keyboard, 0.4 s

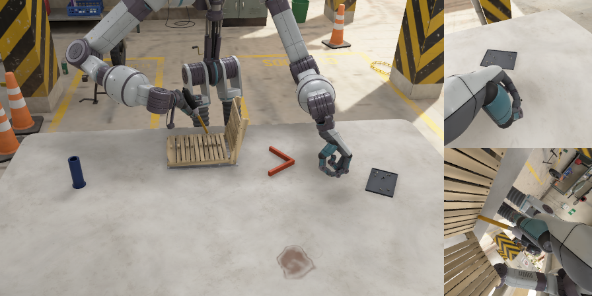R -53 792 1581, 95 6 30, -30 39 87, 0, tips 85 117 98, 31 59 101, 7 49 87. L 382 915 1234, -34 86 -39, -93 -37 -1, 0, tips 25 -49 133, 28 -65 135, 9 -56 79. Base. Camera 966, 0 54 84, 100 0 0

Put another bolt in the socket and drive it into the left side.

R> a2 r35 s14 i1 e1 l1 L> a45 r2 s2 k8 e13 j4
